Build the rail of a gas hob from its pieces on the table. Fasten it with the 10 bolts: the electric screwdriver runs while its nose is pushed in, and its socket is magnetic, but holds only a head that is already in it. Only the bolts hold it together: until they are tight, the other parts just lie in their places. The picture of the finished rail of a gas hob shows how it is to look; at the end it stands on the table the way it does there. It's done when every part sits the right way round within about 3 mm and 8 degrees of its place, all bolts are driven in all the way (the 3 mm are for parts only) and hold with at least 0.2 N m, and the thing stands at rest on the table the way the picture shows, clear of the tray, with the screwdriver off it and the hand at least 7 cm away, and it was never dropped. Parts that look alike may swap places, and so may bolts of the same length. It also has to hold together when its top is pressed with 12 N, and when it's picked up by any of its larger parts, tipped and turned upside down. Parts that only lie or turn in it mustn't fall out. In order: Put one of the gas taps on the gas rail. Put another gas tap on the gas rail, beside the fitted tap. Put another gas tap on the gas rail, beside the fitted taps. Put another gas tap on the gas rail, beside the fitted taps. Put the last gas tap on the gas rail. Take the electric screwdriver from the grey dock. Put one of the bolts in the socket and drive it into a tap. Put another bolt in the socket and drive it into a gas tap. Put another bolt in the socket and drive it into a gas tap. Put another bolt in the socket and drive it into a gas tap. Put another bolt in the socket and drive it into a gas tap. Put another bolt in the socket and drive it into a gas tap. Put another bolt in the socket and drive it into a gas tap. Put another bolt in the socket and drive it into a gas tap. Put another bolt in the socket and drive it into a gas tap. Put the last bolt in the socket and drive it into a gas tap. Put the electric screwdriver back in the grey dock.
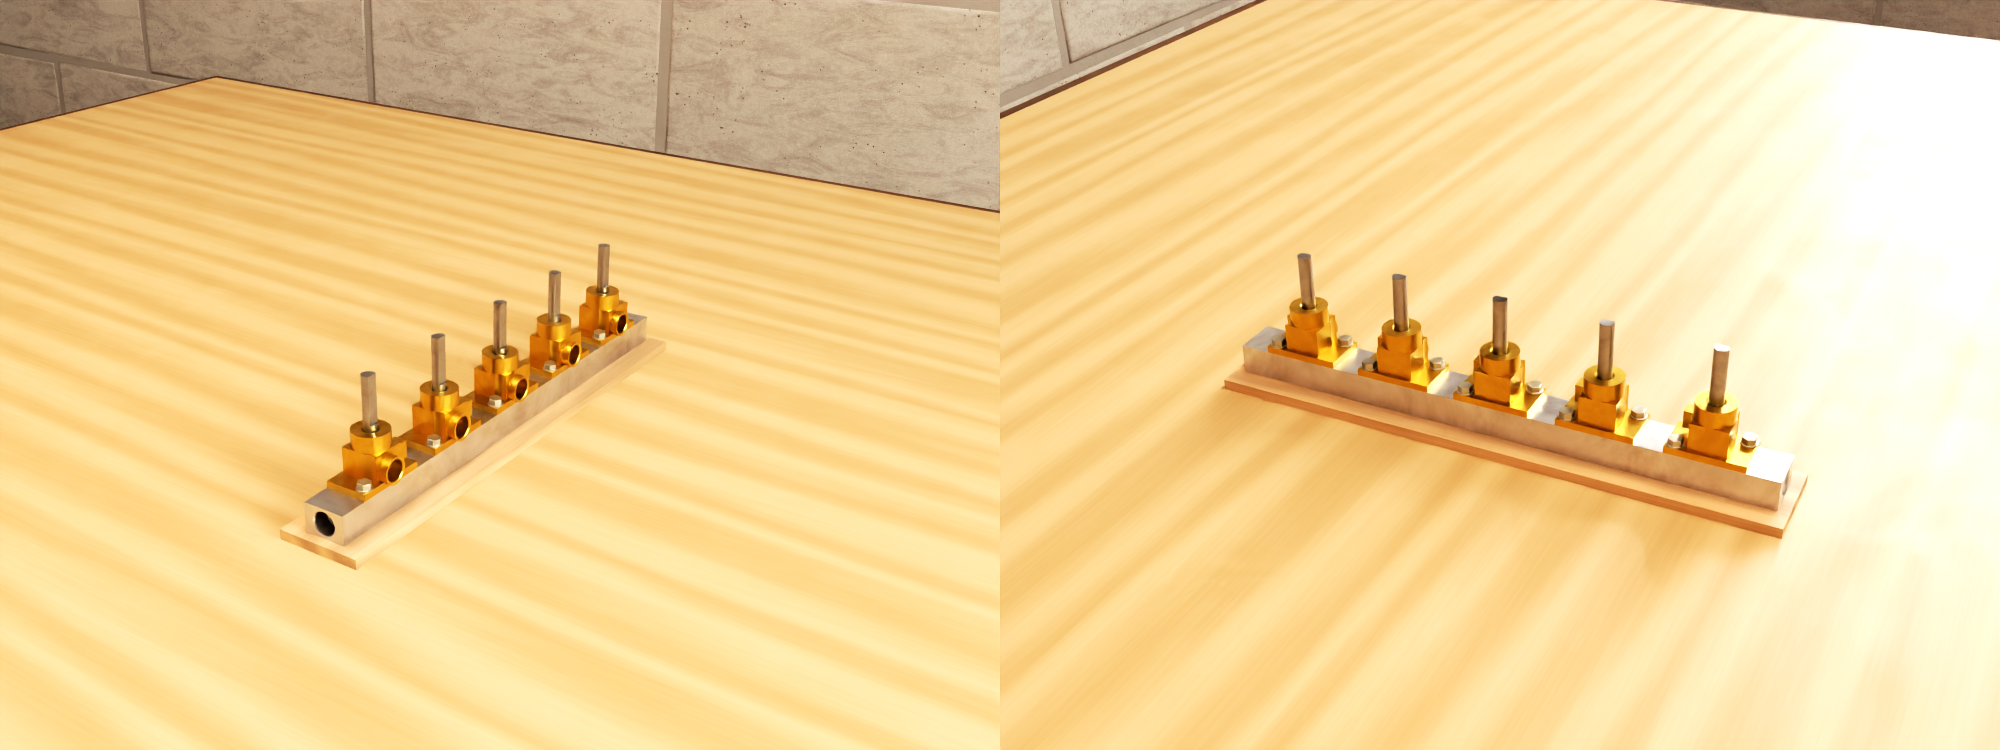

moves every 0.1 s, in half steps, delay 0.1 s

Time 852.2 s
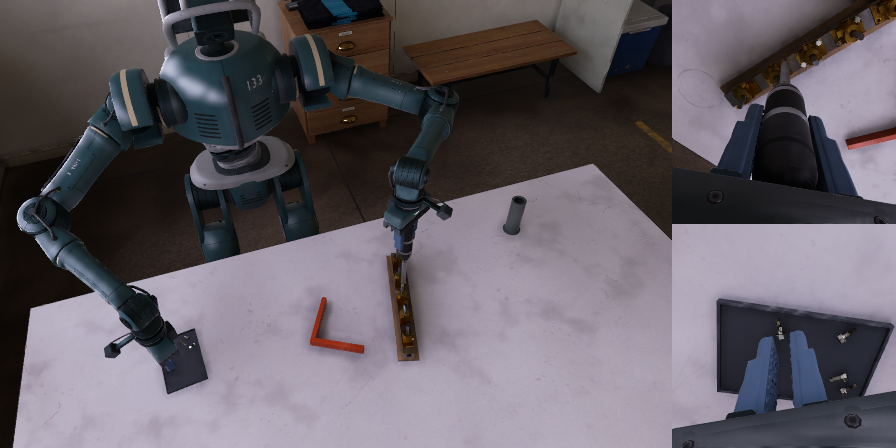C546 R390770408500600500430500571012e334690453 L530728461499600503433502426033e556681530

L500512500
hold
hold
L499508502
L499510502
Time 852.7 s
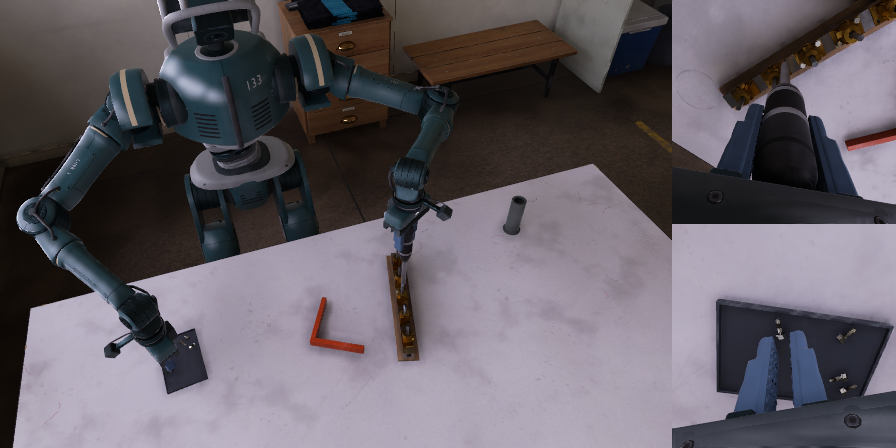C546 R390770408500600500430500571012e334690453 L530729461499600503433501426033e556682530

hold
hold
hold
hold
hold
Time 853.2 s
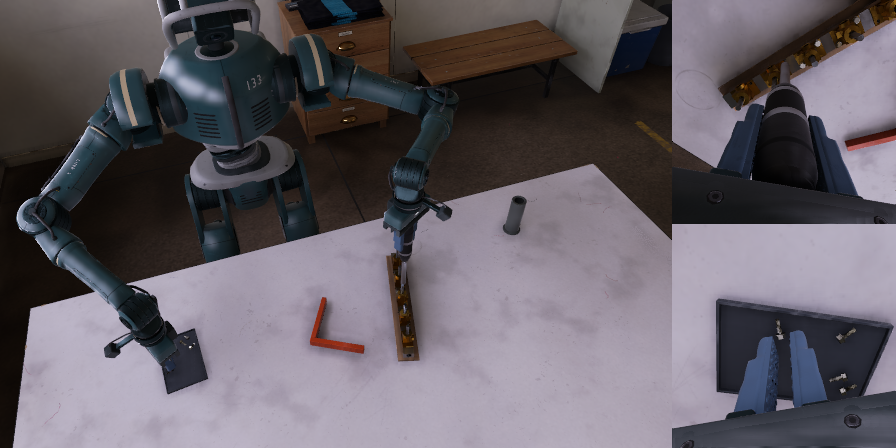C546 R390770408500600500430500571012e334690453 L530729461499600503433501426033e556682530

hold
hold
L499510502
hold
hold
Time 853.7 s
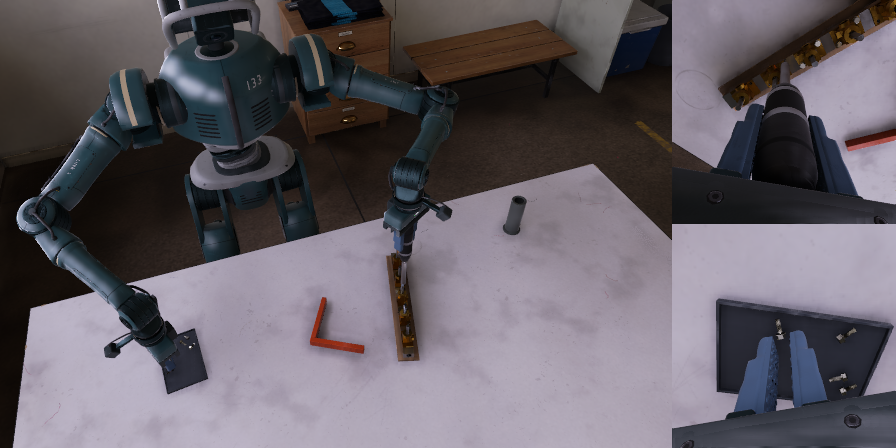C546 R390770408500600500430500571012e334690453 L530729461499600503433501426033e556682530

hold
hold
hold
hold
hold
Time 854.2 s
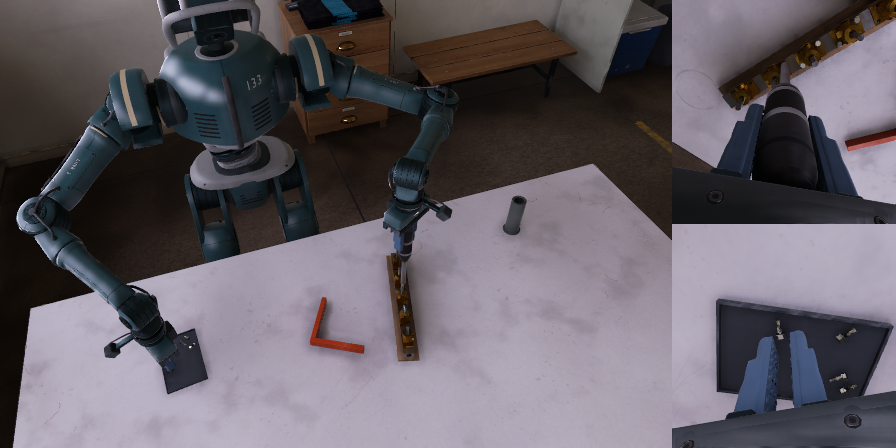C546 R390770408500600500430500571012e334690453 L530729461499600503433501426033e556682530

hold
hold
hold
hold
hold
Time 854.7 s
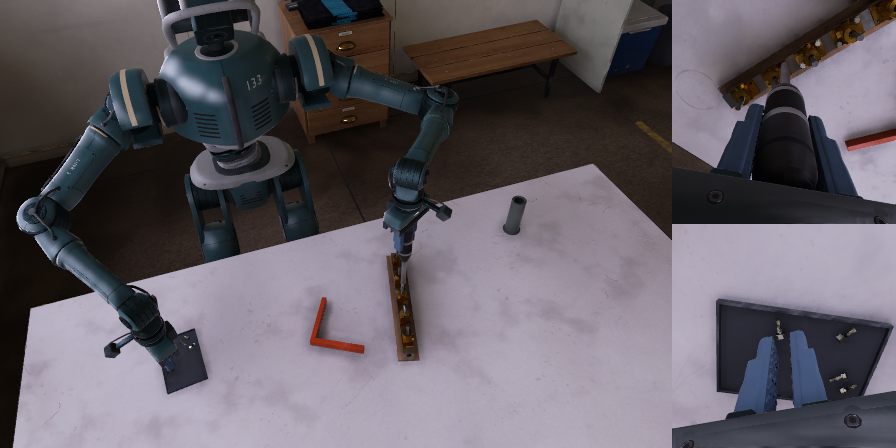C546 R390770408500600500430500571012e334690453 L530729461499600503433501426033e555682530

hold
hold
hold
hold
hold
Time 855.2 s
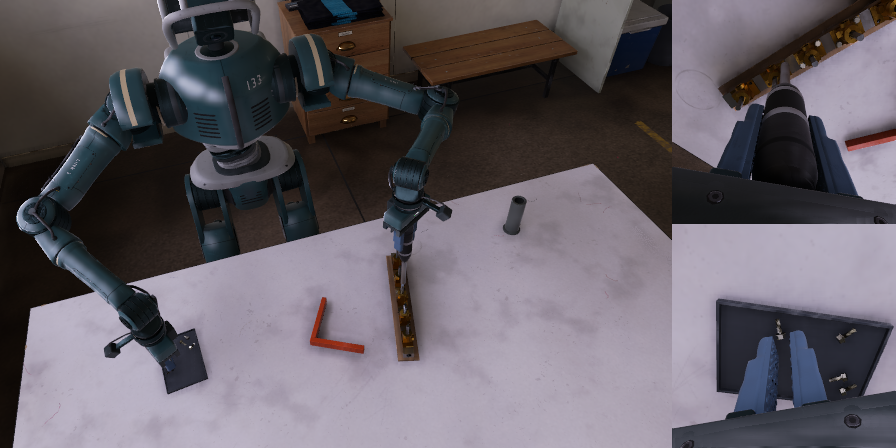C546 R390770408500600500430500571012e334690453 L530729461499600503433501426033e555682530

hold
hold
hold
hold
hold
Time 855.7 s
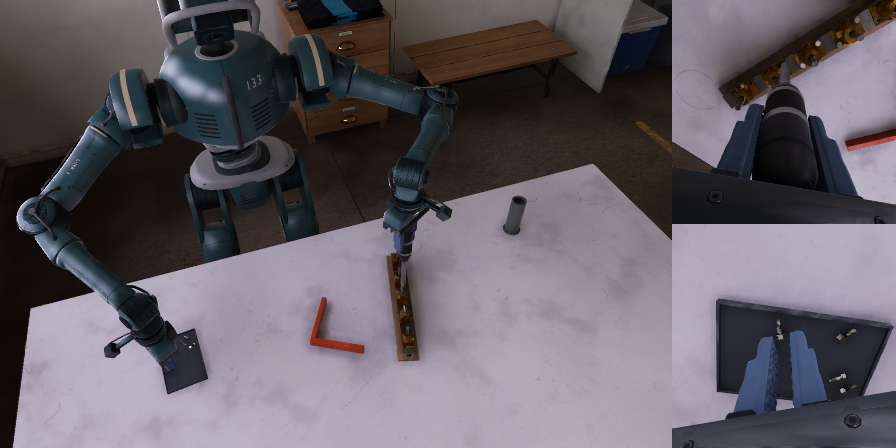C546 R390770408500600500430500571012e334690453 L530729461499600503433501426033e555682530

hold
hold
hold
hold
L499508502
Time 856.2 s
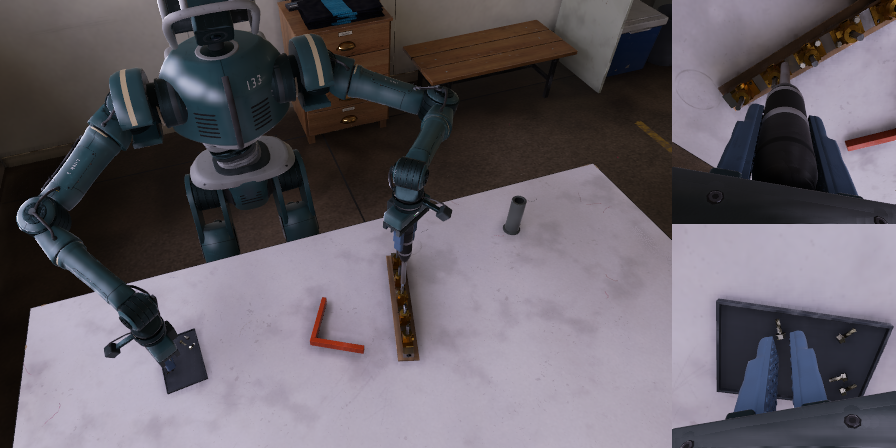C546 R390770408500600500430500571012e334690453 L530729461499600503433501426033e555682530

L499504502
L500498500
L500492500
L499490502
L499486502
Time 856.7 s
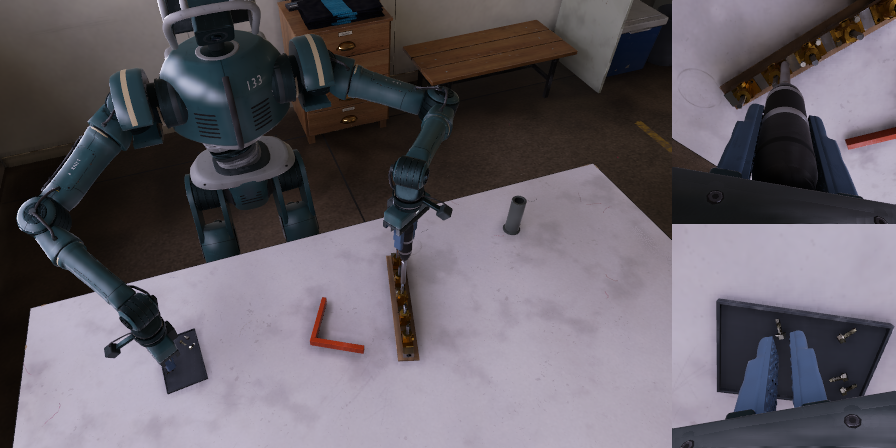C546 R391770408500600501430499571012e334690453 L530728461499600503433502426033e556681530

hold
L500494500
hold
hold
hold
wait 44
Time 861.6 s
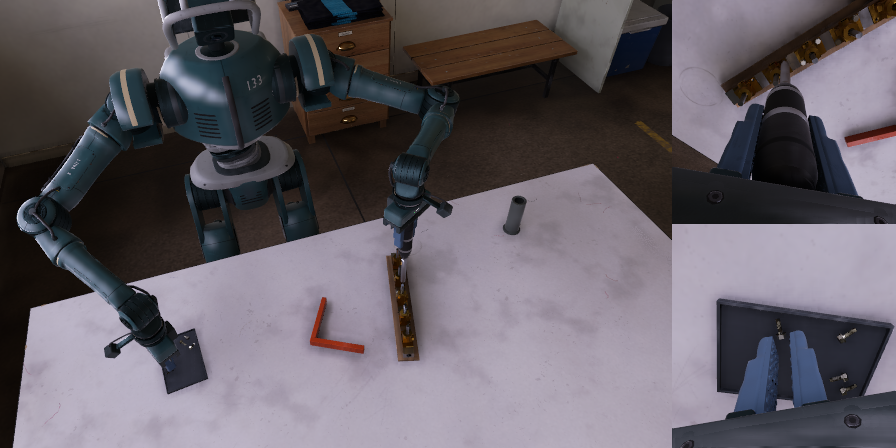C546 R390770408500600500430499571012e334690453 L530726461499600503433502426033e556681530

hold
hold
hold
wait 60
L500502500
L500506500
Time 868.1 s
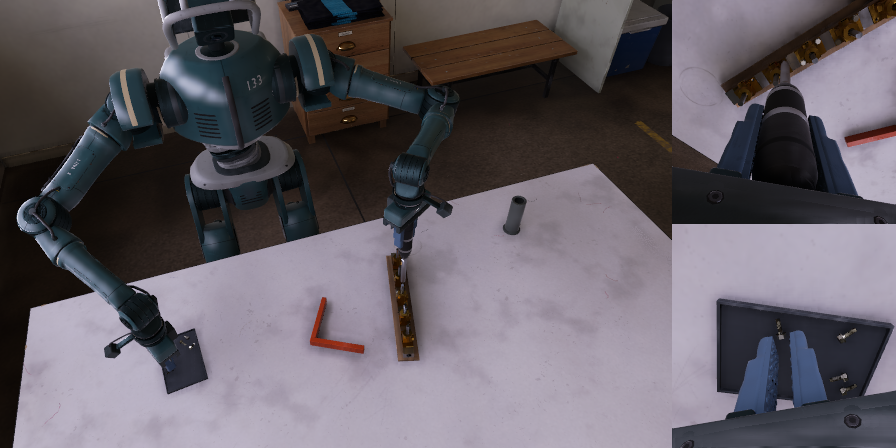C546 R390770408500600500430499571012e334690453 L530727461499600503433501426033e556681530

L500510500
L500510500
L500510500
L499512502
hold
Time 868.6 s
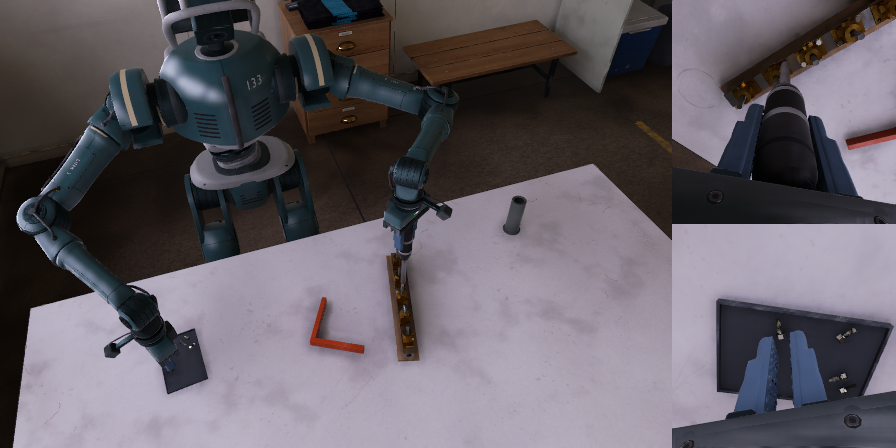C546 R390770408500600500430500571012e334690453 L530729461499600503433501426033e556682530

L500508500
hold
L499510502
hold
hold
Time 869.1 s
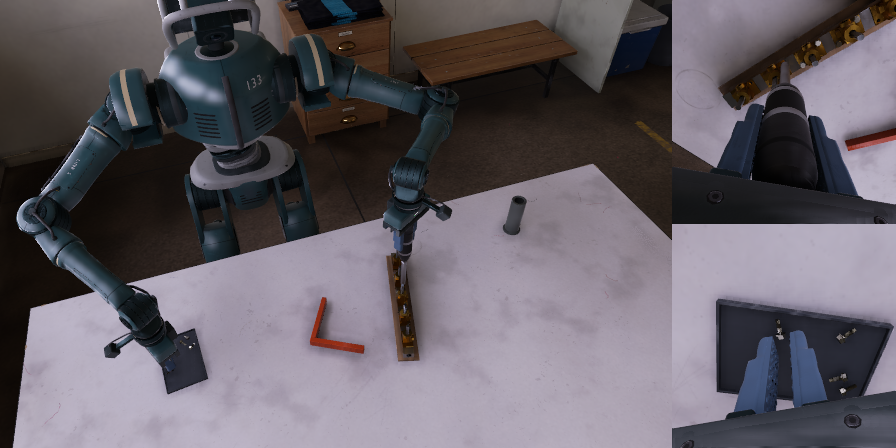C546 R390770408500600500430500571012e334690453 L530729461499600503433501426033e556682530

hold
hold
hold
hold
hold
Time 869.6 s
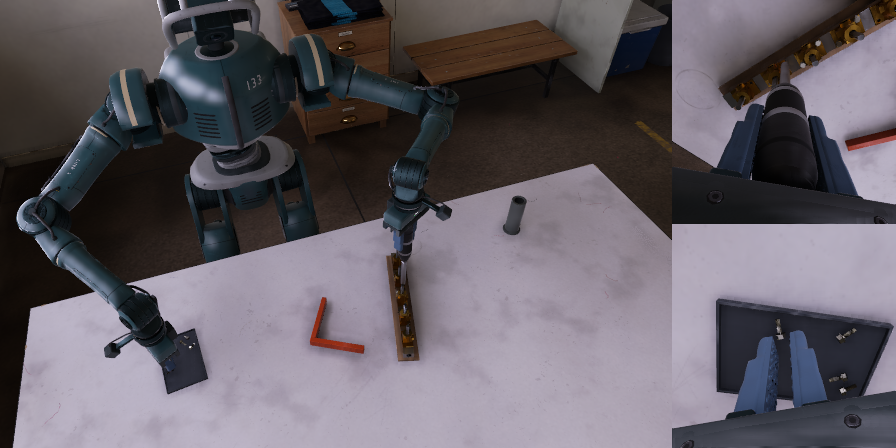C546 R390770408500600500430500571012e334690453 L530729461499600503433501426033e556682530

Le496514499
L499510502
hold
hold
hold
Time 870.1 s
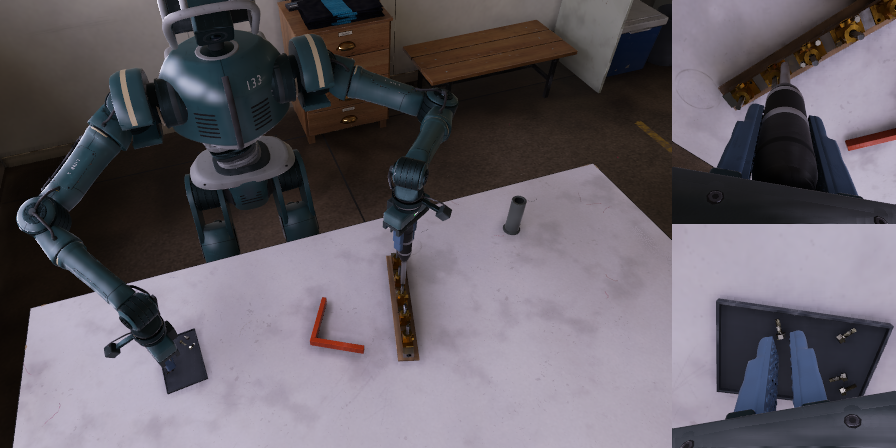C546 R390770408500600500430500571012e334690453 L530729461499600503433501426033e555683530

hold
L502510501
hold
hold
L499510502
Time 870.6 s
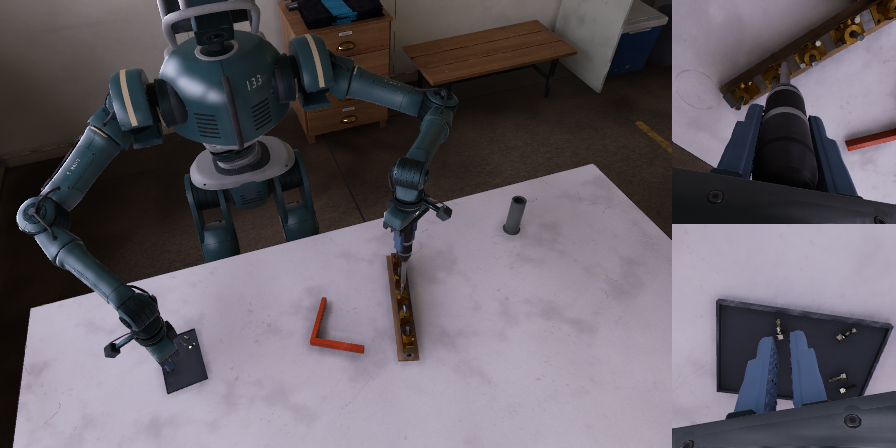C546 R390770408500600500430500571012e334690453 L530729461499600503433501426033e555683530

hold
hold
hold
hold
hold
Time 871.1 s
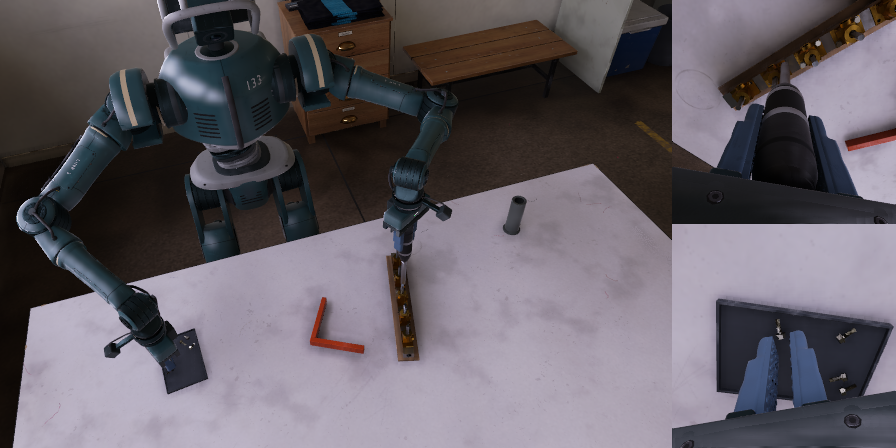C546 R390770408500600500430500571012e334690453 L530729461499600503433501426033e555683530

hold
hold
hold
hold
hold
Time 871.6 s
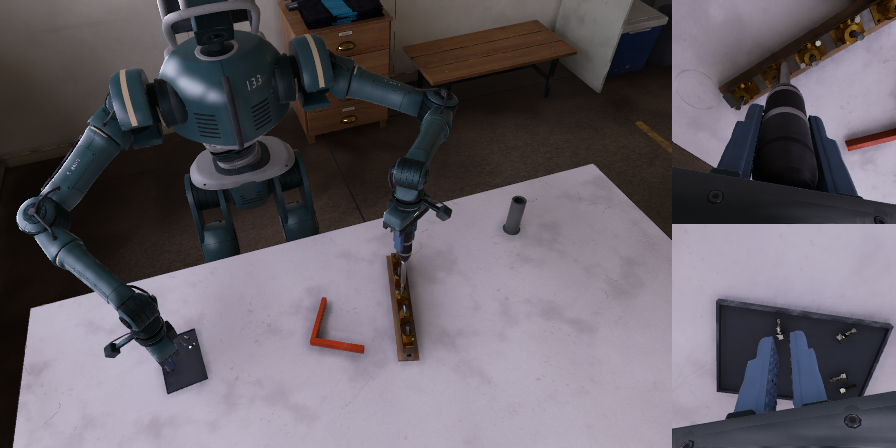C546 R390770408500600500430500571012e334690453 L530729461499600503433501426033e555683530

hold
hold
hold
hold
hold
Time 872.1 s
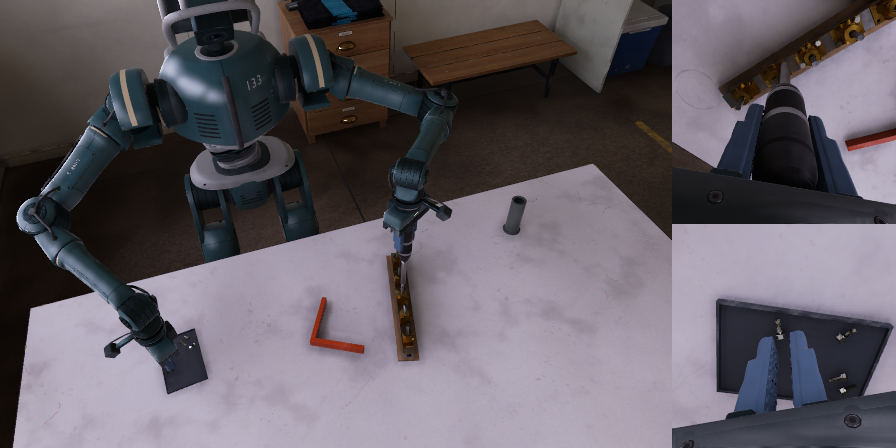C546 R390770408500600500430500571012e334690453 L530729461499600503433501426033e555683530

hold
hold
hold
L499506502
L499500502
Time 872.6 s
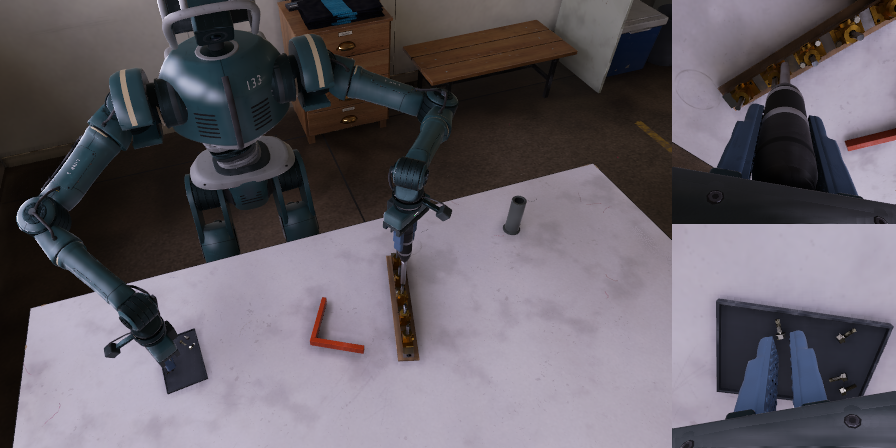C546 R390770408500600500430500571012e334690453 L530729461499600503433501426033e555683530

L499494502
L499488502
L500488500
L501486498
hold
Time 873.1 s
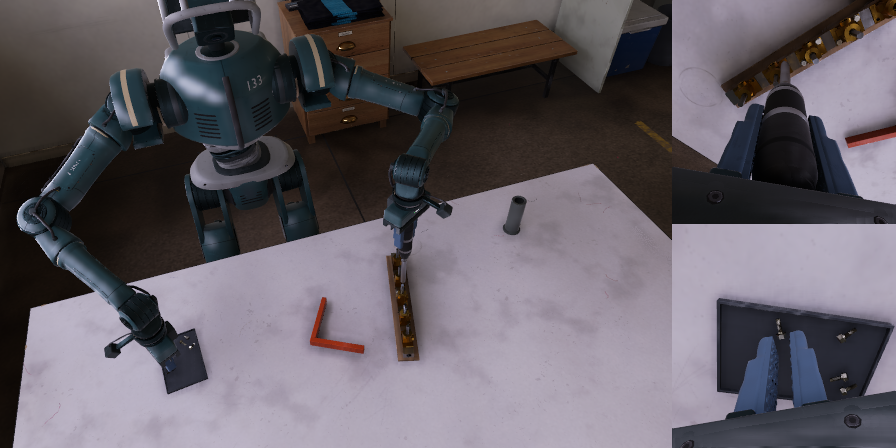C546 R390770408500600500430499571012e334690453 L530727461499600503433502426033e555683530

hold
hold
hold
hold
hold
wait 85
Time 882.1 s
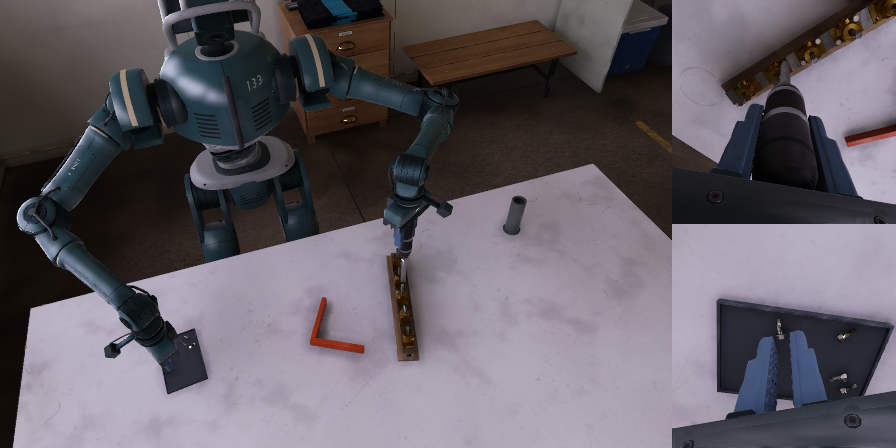C546 R390770408500600500430499571012e334690453 L530726461499600503433502426033e555682530

hold
hold
hold
hold
hold
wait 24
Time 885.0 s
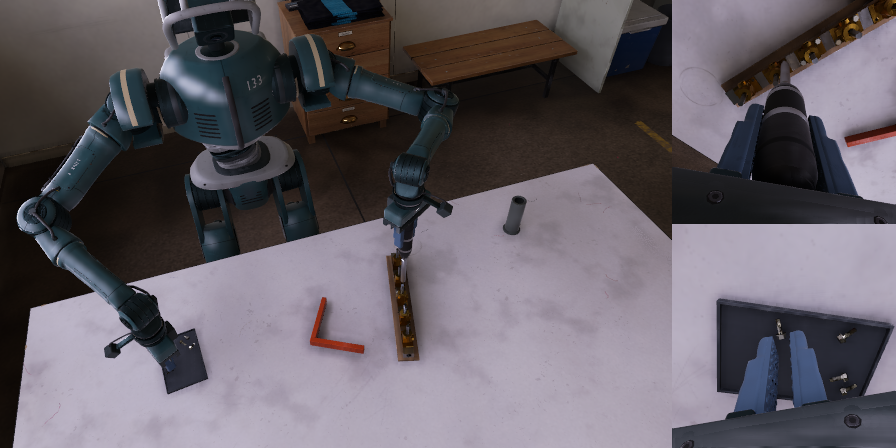C546 R390770408500600500430499571012e334690453 L530726461499600503433502426033e555682530

hold
hold
hold
hold
hold
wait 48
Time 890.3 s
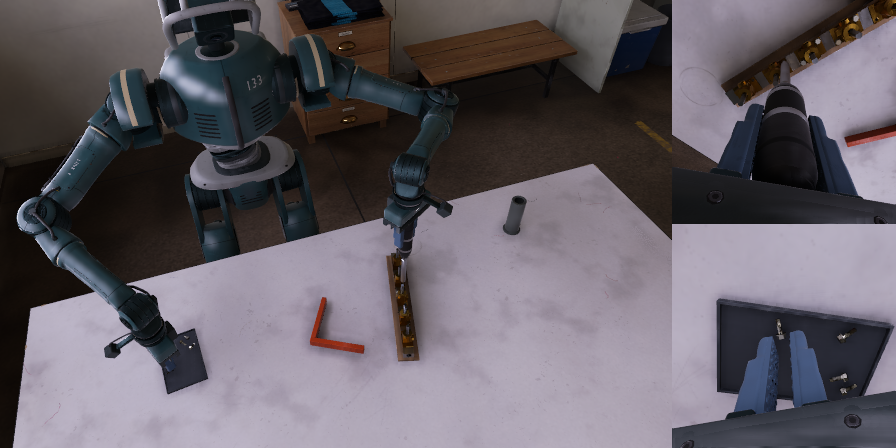C546 R390770408500600500430499571012e334690453 L530726461499600503433502426033e555682530

hold
hold
hold
hold
hold
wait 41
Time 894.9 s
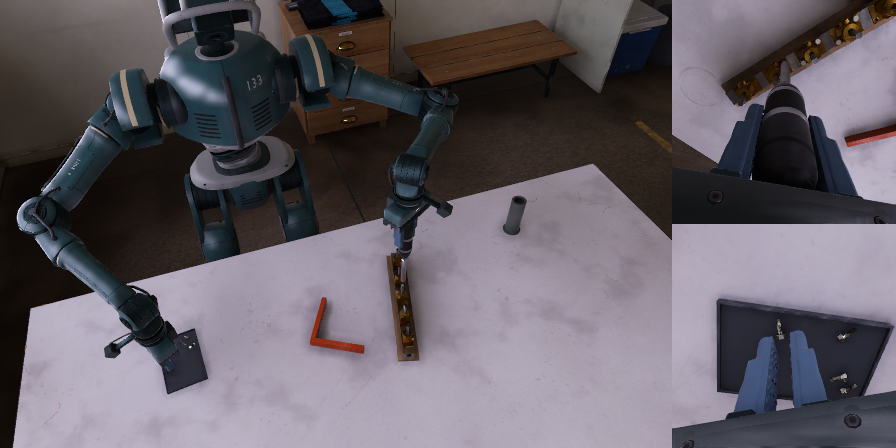C546 R390770408500600500430499571012e334690453 L530726461499600503433502426033e555682530

hold
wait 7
L499500502
L501504502
L501508502
L501510502
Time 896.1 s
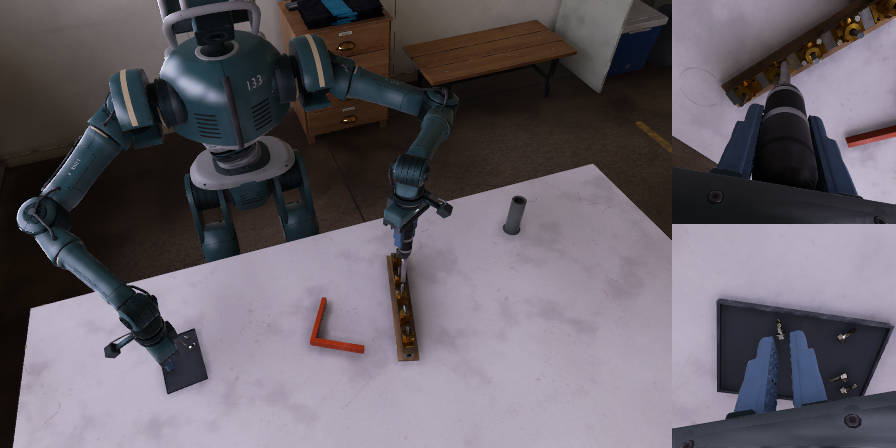C546 R390770408500600500430499571012e334690453 L530728462499600503433502426033e555683530

L499510502
L500510500
L500510500
L500510500
L500512500
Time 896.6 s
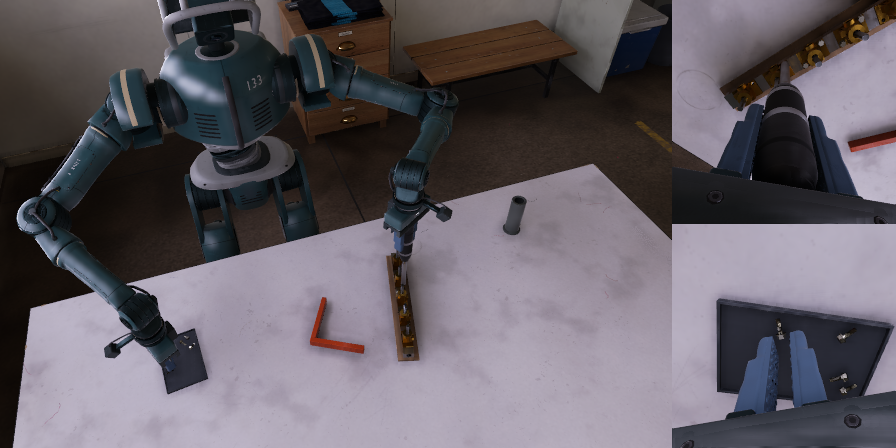C546 R390770408500600500430500571012e334690453 L530730462499600503433502426033e555683531

L500512500
hold
L500508500
hold
hold
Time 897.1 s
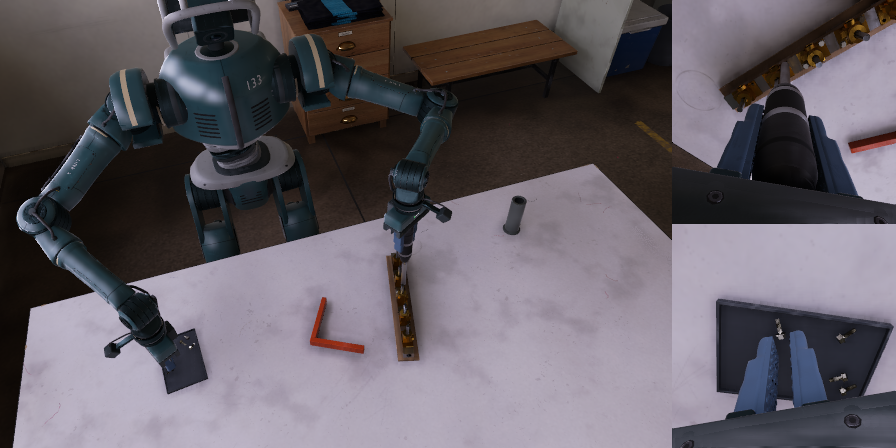C546 R390770408500600500430500571012e334690453 L530731462499600503433502426033e555684531

hold
hold
hold
L500510500
hold
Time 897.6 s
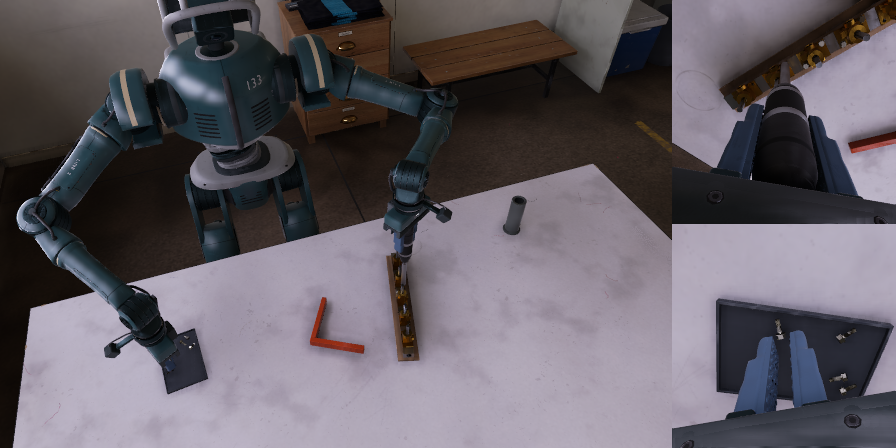C546 R390770408500600500430500571012e334690453 L530731462499600503433502426033e555684531

hold
hold
L499510502
hold
hold
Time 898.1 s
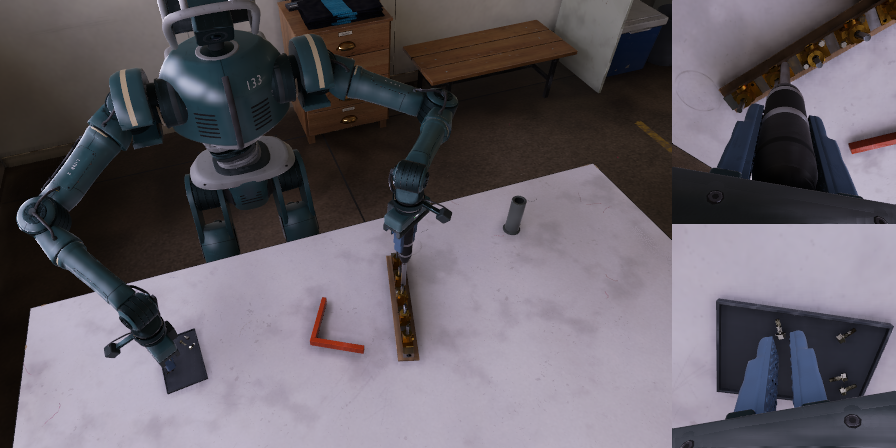C546 R390770408500600500430500571012e334690453 L530731462499600503433501426033e555684531

hold
L500510500
hold
hold
hold
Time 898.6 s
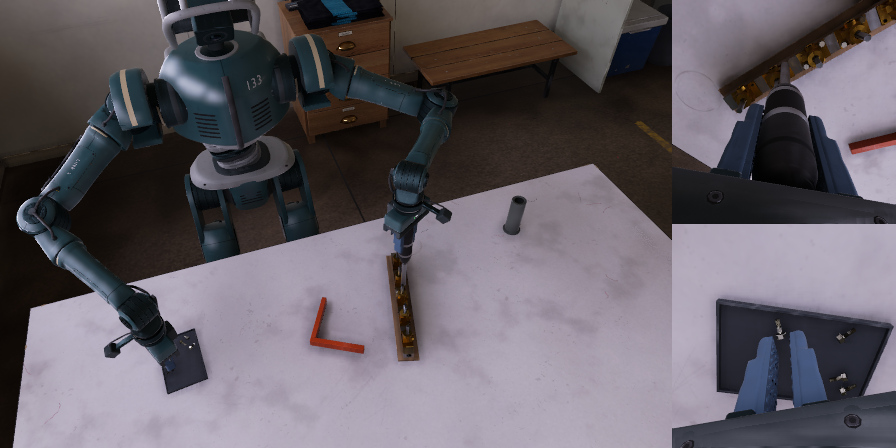C546 R390770408500600500430500571012e334690453 L530732462499600503433502426033e555684531

L500510500
hold
hold
hold
L500510500
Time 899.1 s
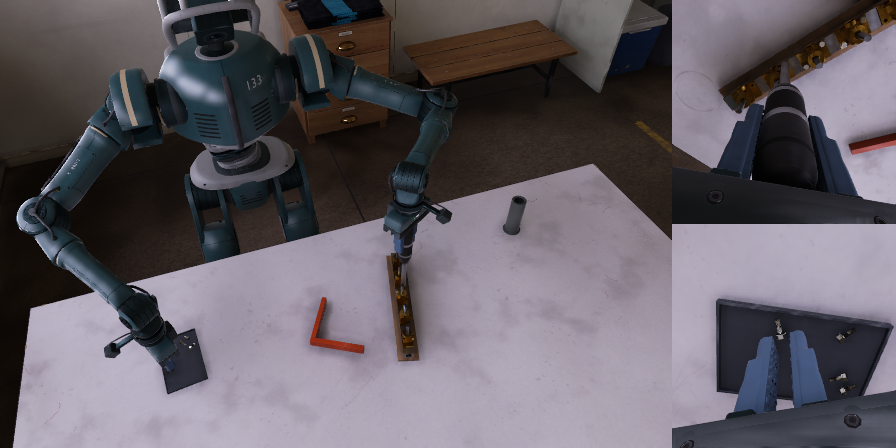C546 R390770408500600500430500571012e334690453 L530732462499600503433502426033e555684531

hold
hold
L499510502
hold
hold
